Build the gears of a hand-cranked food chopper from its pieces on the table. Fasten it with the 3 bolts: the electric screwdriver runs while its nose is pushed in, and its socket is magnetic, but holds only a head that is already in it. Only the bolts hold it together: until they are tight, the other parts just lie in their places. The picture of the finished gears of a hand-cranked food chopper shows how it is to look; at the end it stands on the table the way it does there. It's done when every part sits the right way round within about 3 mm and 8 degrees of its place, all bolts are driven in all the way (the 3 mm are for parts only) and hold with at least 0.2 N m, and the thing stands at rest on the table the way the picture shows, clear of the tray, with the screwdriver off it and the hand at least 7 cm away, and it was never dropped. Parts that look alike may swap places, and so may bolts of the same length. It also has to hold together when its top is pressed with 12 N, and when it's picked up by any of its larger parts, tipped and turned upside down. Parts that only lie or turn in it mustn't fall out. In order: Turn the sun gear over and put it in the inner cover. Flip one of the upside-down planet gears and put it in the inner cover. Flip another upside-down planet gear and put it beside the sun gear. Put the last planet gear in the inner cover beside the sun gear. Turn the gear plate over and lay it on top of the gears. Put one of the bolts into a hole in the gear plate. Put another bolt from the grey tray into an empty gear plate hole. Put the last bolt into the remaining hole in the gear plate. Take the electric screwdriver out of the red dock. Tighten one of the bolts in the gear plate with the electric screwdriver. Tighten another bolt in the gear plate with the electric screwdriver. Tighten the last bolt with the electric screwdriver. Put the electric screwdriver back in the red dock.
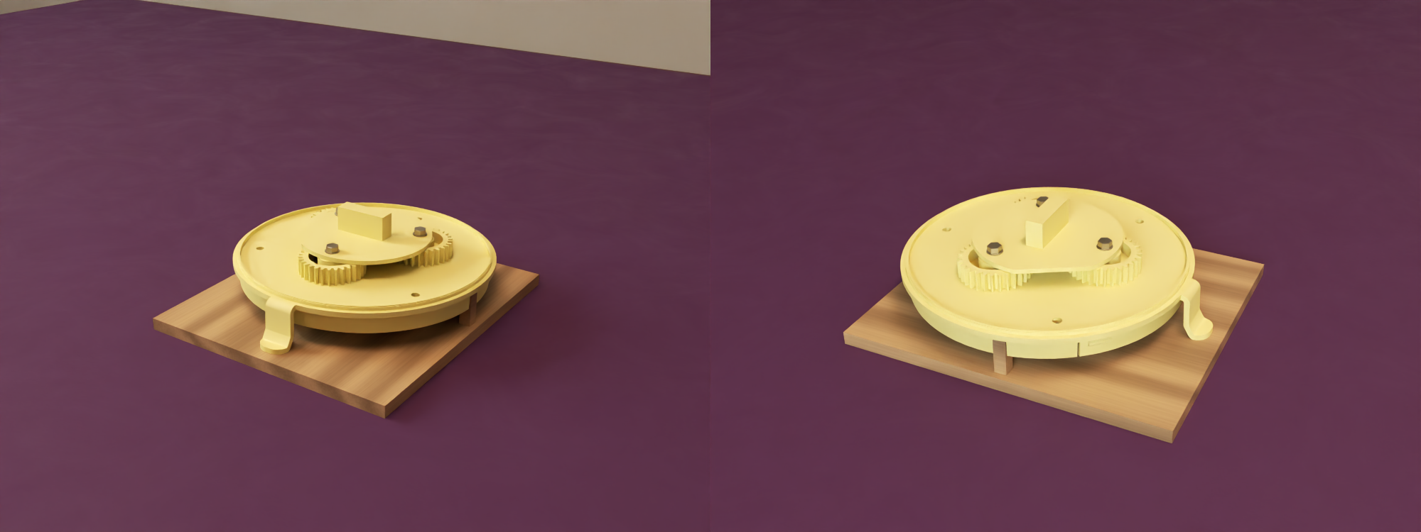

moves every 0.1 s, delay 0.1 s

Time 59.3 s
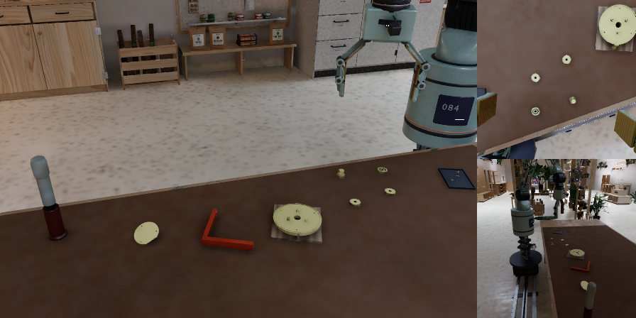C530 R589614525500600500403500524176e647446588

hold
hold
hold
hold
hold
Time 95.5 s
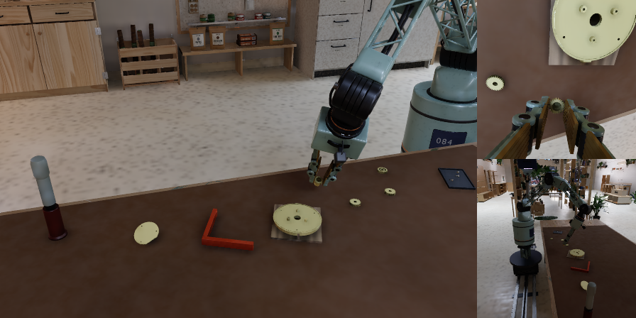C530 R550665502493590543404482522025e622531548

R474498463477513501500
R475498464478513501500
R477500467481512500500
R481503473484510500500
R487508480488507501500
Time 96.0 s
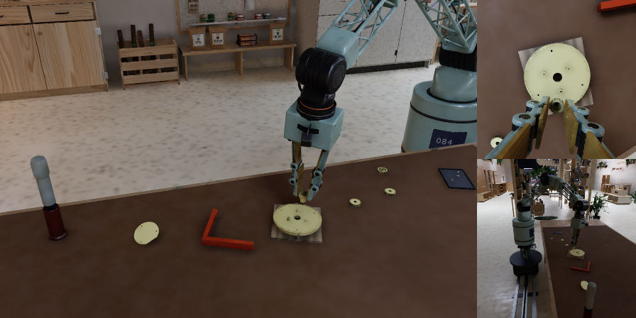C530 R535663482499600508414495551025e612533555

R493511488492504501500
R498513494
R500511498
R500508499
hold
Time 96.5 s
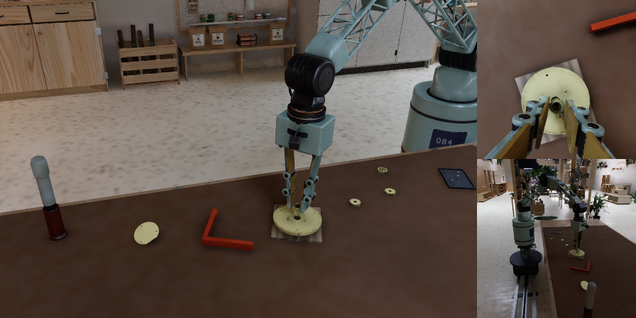C530 R532667477499600499417500555025e611534556

hold
hold
hold
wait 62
R501500500499500500500
hold
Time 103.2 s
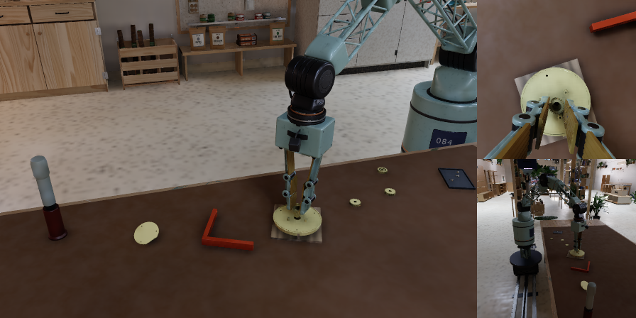C530 R532668477499600499417500555025e611534556

hold
R501500500
R501500501
hold
hold
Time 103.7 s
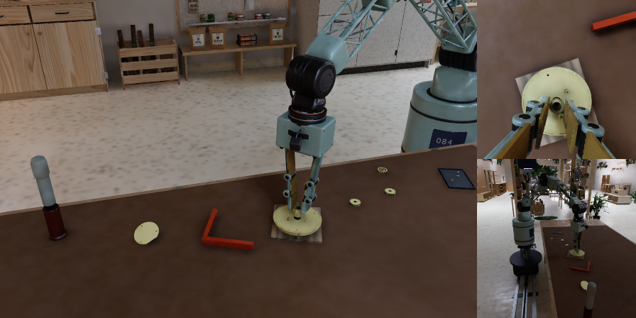C530 R533668478499600498417500555025e611533556

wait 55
R500501500
R500503500
R500505500
R500505500
R500504500
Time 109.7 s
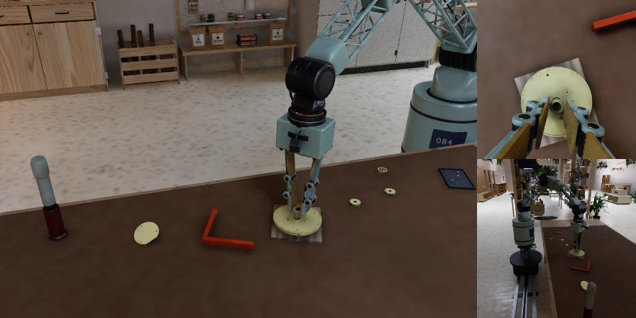C530 R533670478499600498417500555025e611534556

R501504500
R501504500
R500503500
R499502500
R500502500
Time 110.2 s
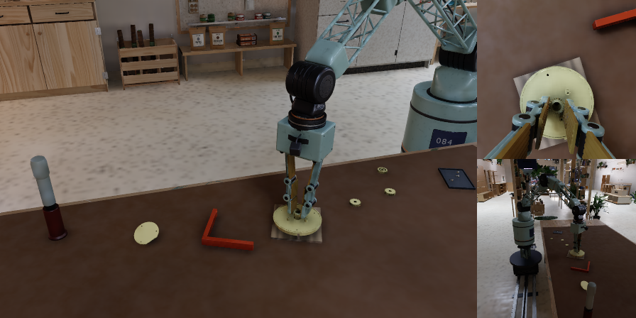C530 R533672478499600498417500555025e610535555

R500502500
R500502500
R500502500
R500502500
hold
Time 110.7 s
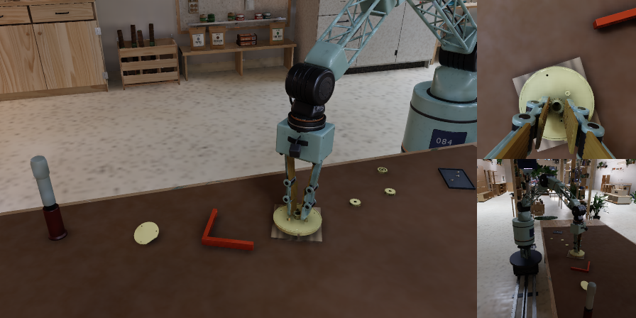C530 R533673478499600498417500555025e610535555

R500501500
hold
R500501501
hold
hold
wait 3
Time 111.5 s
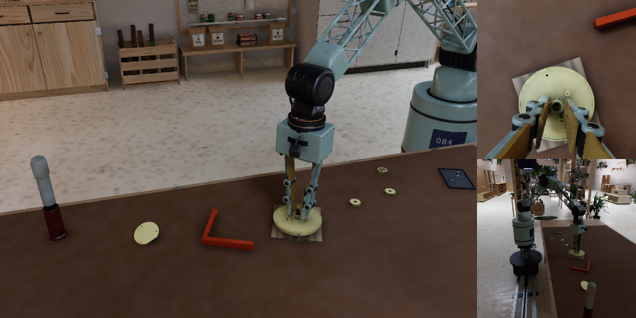C530 R533673478499600498417500555025e610535555

hold
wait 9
R500501500500500500514
R500501500500500500504
hold
hold
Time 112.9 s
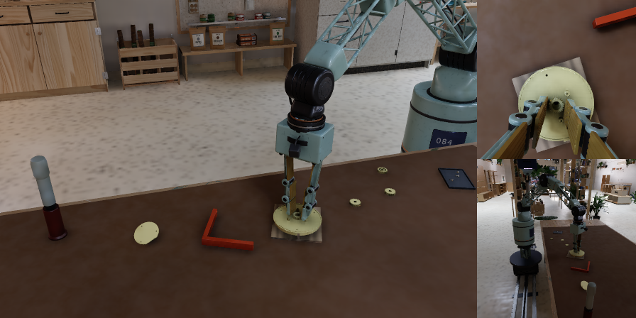C530 R532673478499600498417500555037e610535556

hold
hold
hold
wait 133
R501501500
R501498500
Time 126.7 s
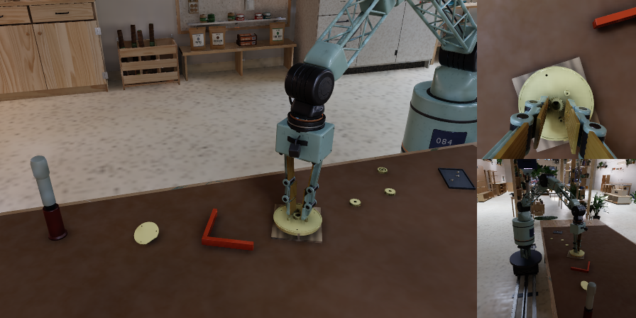C530 R533673478499600498417500555029e610535556

R502492500501499500500
R504487501503497500515
R509484504506493501500
R516488508511489501500
R524494512516484501500
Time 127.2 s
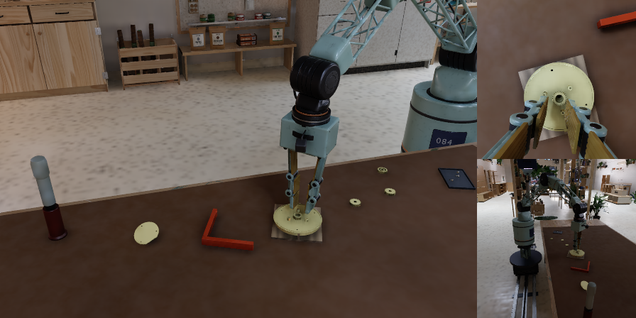C530 R537667480498600505412496547045e614532554

R529500515521480501500
R533502516524479501500
R535503515526479501500
R535503515527479501500
R535503515528480500500
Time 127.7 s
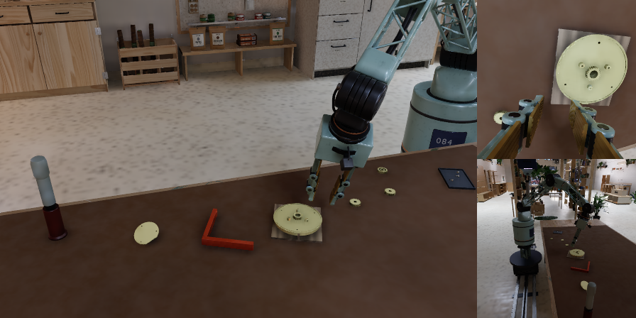C530 R552668487489593536402485511044e624535544

R534504515529481501500
R533506513530481501500
R533506512530482501500
R531506511529484501500
R529508511528485502500
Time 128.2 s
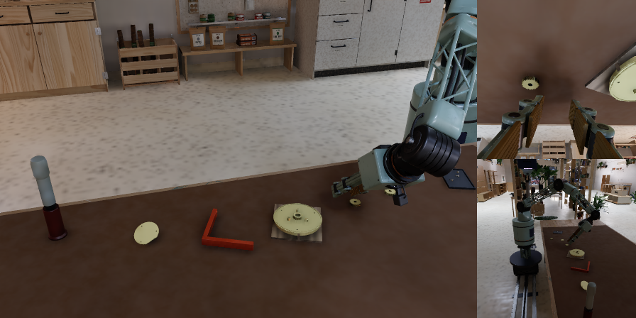C530 R570671494470567568405489470044e640545526

R525510509525488502500
R519512506519491501500
R511513504512495501500
R505511502
R501508501503500500500
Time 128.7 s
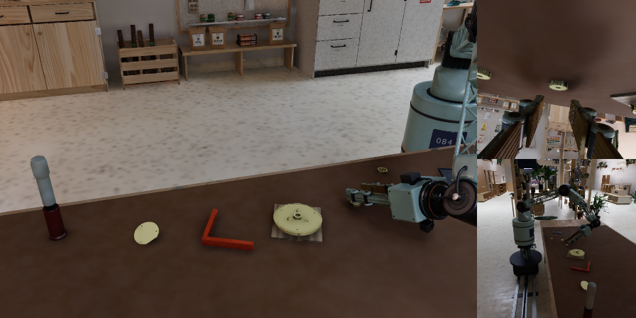C530 R580677498456542579413500451044e651561513

hold
R500502500
hold
R500501500
hold
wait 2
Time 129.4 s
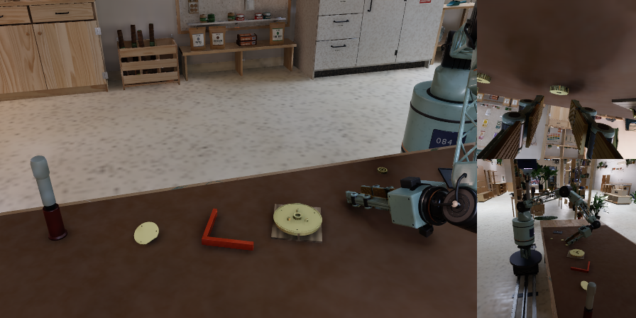C530 R580678498456541580412501452044e651562513

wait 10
R500501500
R500503500
R499505500
R499507501
R499508501
R500506500
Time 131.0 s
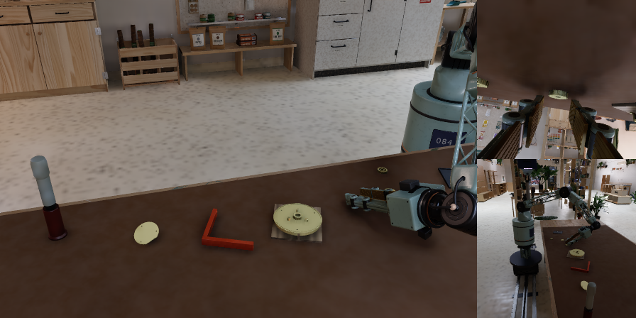C530 R580680498456541580412501452044e651564512

hold
hold
R500500500499499500485
hold
R500500500500500500500
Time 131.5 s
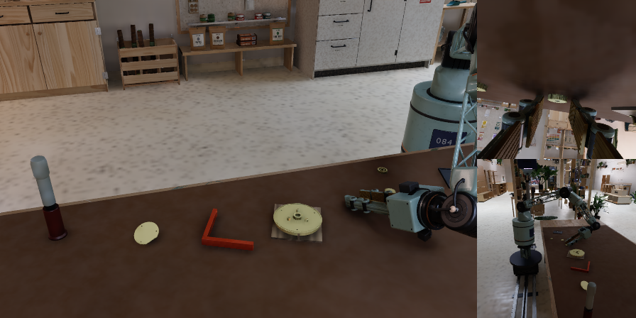C530 R580681498456542579413500451044e651564512

hold
hold
hold
hold
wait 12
R500499501498500499500
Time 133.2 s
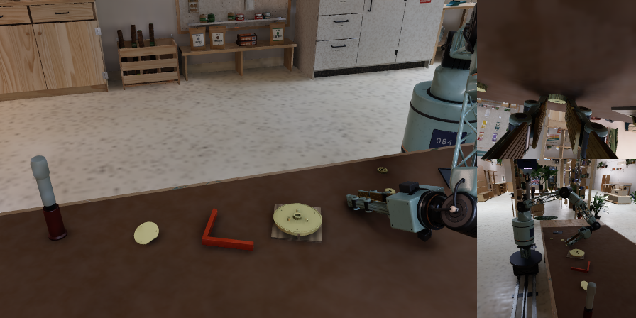C530 R580682498456542580413501451031e651565512

R499497501496500498500
R499493502492500496500
R499492502488500493500
R499491503485500491500
R499495501483501490500
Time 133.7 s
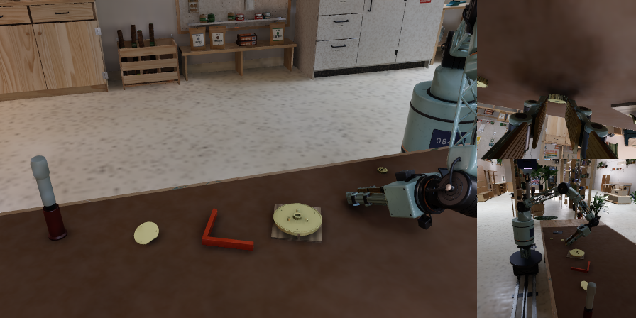C530 R580679499459556572413500451031e649550519

R499497501482501489500
R499498502482501489500
R499497502482500489500
R499498502482500489500
R499498503482501489500
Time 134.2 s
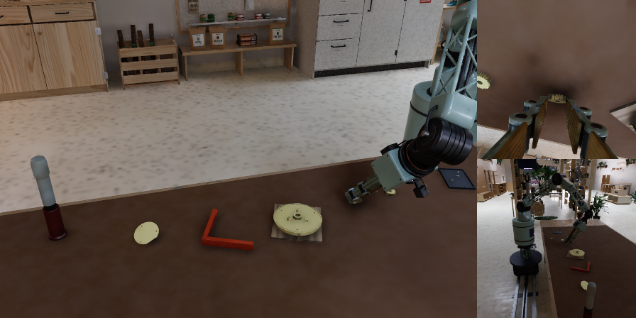C530 R579677499470579553413500450031e646532531

R499499502482501489500
R499499502481501489500
R499499502481501490500
R499499502482500490500
R499500502482500489500
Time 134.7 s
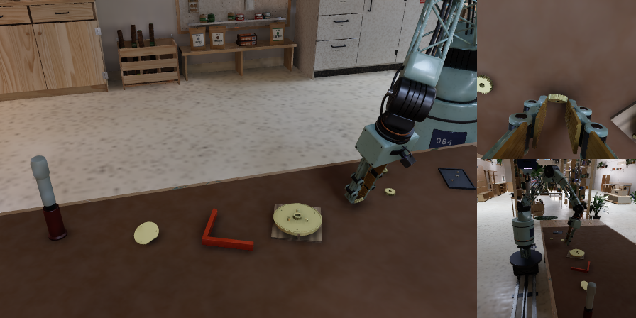C530 R579677500486596524413499451031e639513552

R498500502482500489500
R498501502482500489500
R499501502482500489500
R499502503482500489500
R499502502483500490500
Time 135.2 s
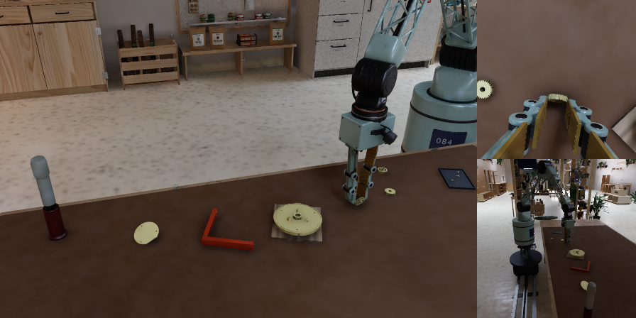C530 R579677501503600494413499451031e630506567

R498504502485500491500
R499505502488500492500
R499505501490500493500
R500505501492500494500
R499504503494500496500
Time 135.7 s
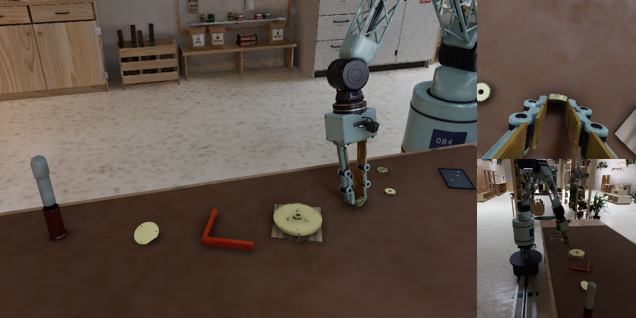C530 R578678502514596474413500451031e621506575

R498504504496500497500
R498503504499500499500
R499502504502500501500
R499502503505500502500
R499503503508500504500
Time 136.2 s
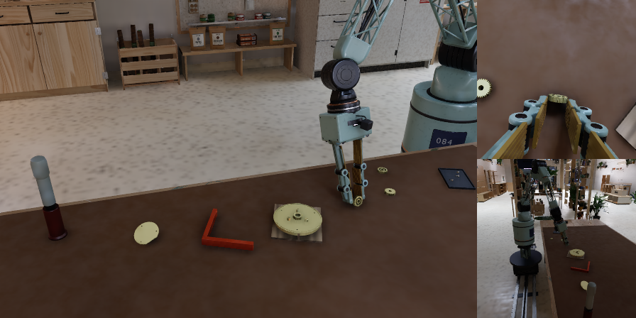C530 R577679504515595473413500451031e620506577

R499503502511500506500
R500503500513500507500
R500503499515500508500
R501503499514500508500
R501503498511500507500
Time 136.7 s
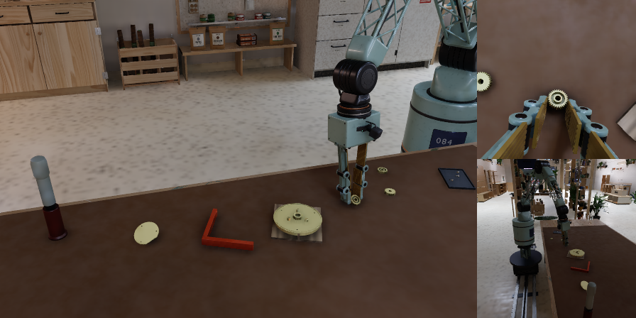C530 R577680504504600494413501451032e627507568

R500502499508500505500
hold
hold
hold
hold
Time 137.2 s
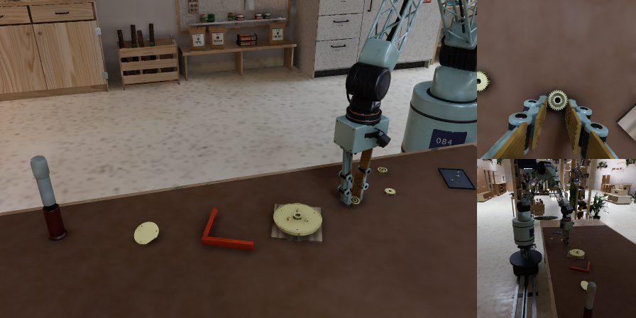C530 R577681504500600501413500451031e629508565

R500500500500500500510
hold
hold
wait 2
R501500499
R501500498
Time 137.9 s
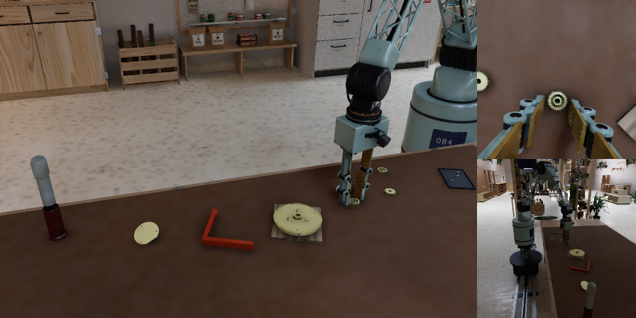C530 R577681504500600501413500451042e629508565

R502499496500500500505
R503499494
R504499494
R503499496500500500497
hold
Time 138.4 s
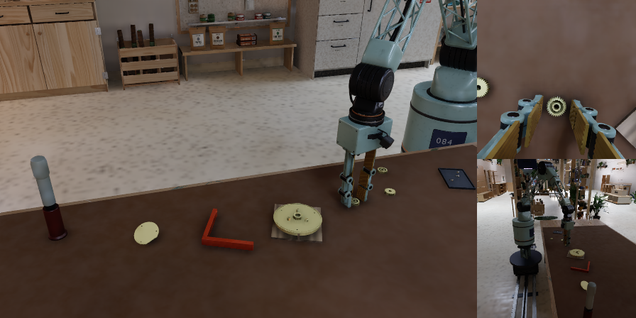C530 R578680502500600501413500451047e630508564

hold
R500500500
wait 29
R500501500500499500500
hold
R500502500500499500500
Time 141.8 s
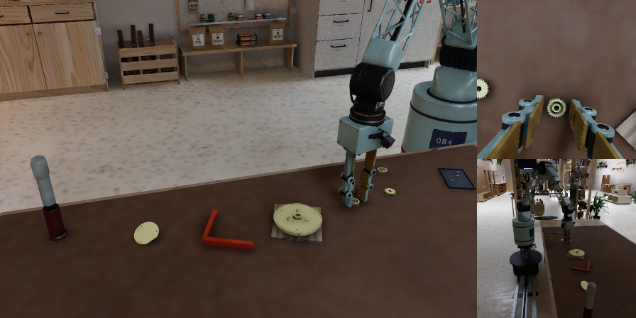C530 R578680502500600500413500451044e630508563

R500502501
hold
hold
R499500500500500500475
hold
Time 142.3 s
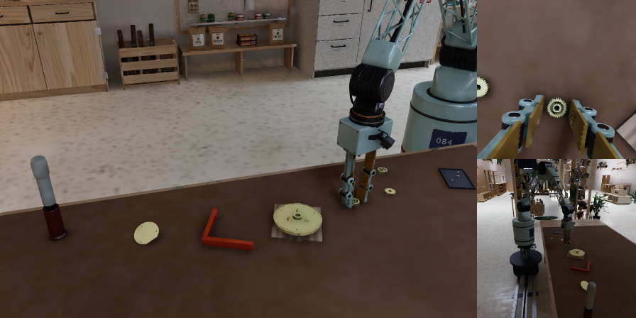C530 R578681502500600500413500450044e630509563

R500500500
hold
hold
hold
hold
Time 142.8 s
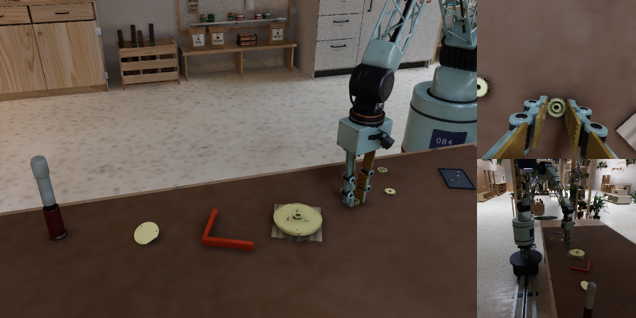C530 R578681502500600500413500450031e630509563

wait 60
R500499500
R500497500
R500492500
R499486499500499500500
R495479496500498500500
R490477491501497499500
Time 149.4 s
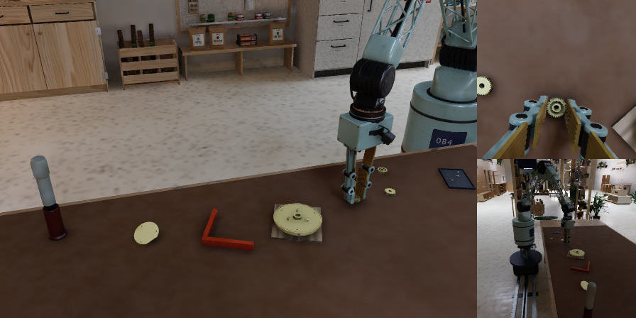C530 R578676502500600500414500449031e631507565

R480481484501494499500
R471488478501491498500
R464493474500489498500
R460496471500488499500
R458496470499488499500
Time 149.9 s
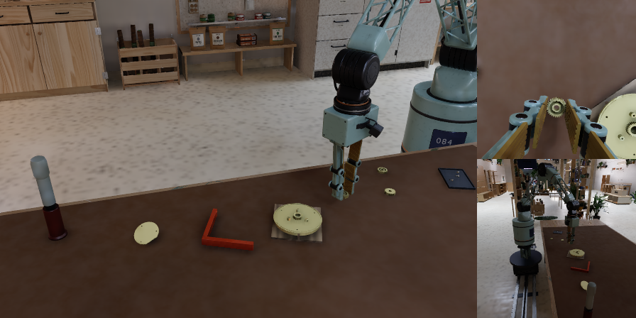C530 R563668490503600502424504435031e624515561

R458496469498488500500
R459496471497488500500
R463498472497488500500
R469501477497490501500
R477506482498493501500
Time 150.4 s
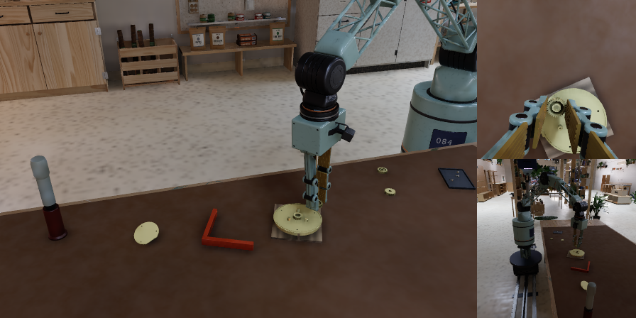C530 R543665476506600502439505421031e612534554

R486511490498496502500
R493513495
R498510498
R500508499
hold
